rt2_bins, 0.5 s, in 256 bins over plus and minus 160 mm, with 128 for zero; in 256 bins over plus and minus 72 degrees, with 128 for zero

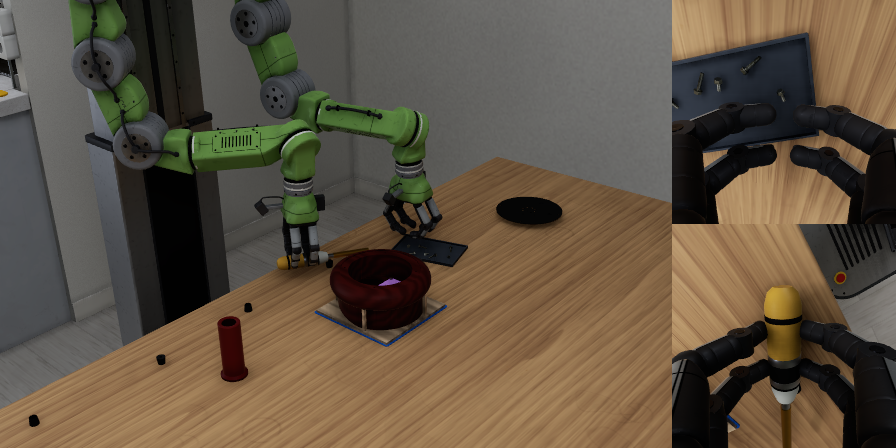R 337 30 39, 0 -3 -100, -86 51 -1, 21, tips 19 -18 145, 18 19 145, -18 19 145, -18 -19 145. L 433 281 28, -1 8 -100, -100 -6 0, 11, tips 18 14 130, 18 -14 131, -18 -13 131, -18 13 130. Base. Camera 1526 -1045 883, -64 64 -43, 72 69 -4

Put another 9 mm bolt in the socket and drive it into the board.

0 132 127 127 129 128 128 242 128 128 128 128 128 128 128 128 128 128 129 127 128 128 128 128 128 128 232 128 128 128 128 128 128 128 128 128 128 128 128 128 128 128
